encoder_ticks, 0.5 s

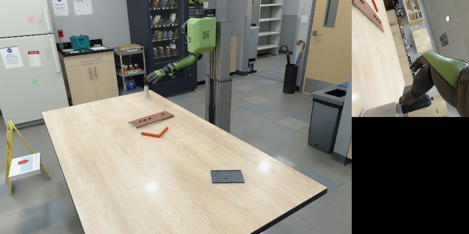R joints -37 30 118 -3 -16, 387 -252 162, 74 -24 -63, 59 67 44, 83, tips 15 -2 124, 21 96 126, 4 96 125, -12 97 122. Torso joints 801. Base. Camera 938 1905 778, -30 -87 -40, -94 35 -4
1632,2395,3393,2015,1864,83,15,-2,124,21,96,126,4,96,125,-12,97,122,801,0,0,2048

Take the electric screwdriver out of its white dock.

1617,2412,3301,2173,1652,84,15,-3,124,21,97,126,4,96,125,-12,97,122,801,0,0,2048
